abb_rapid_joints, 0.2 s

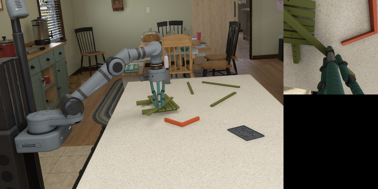R joints -3 -26 49 37 -38 115 -75, 629 234 85, 0 -1 -100, 92 -40 1, 27. Torso joints 552. Base. Camera 724 -1490 631, -10 96 -27, 99 8 -8
MoveAbsJ [-2.6,-26.4,49.2,37.3,-38.1,114.5,-75.1], vmax, fine, tool0;
g_MoveTo 27.2;
Set_torso [551.8];
Set_base [0.0,0.0,0.0];

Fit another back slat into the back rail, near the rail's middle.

MoveAbsJ [-2.1,-26.9,48.9,37.7,-37.8,114.2,-74.9], vmax, fine, tool0;
g_MoveTo 0.3;
Set_base [0.1,53.8,0.1];
